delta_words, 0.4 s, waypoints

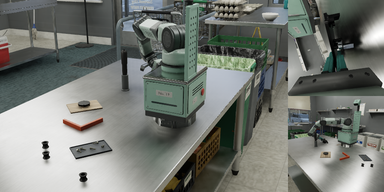R 119 654 2038, 47 47 -75, -25 88 39, 12. Camera 713, -1 35 94, 100 2 0

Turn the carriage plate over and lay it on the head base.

R up 10 tipaway 1 tipleft 1 close 11
